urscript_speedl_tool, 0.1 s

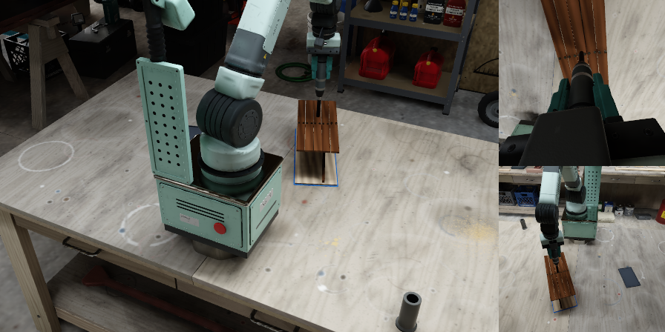R 209 709 1469, 0 100 0, 100 0 -8, 31. Camera 1003, -1 58 81, 100 1 0

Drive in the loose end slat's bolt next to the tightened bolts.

speedl(in_tool([0.000, 0.000, 0.000, 0.00, 0.00, 0.00]), a=5)
rq_move(198)
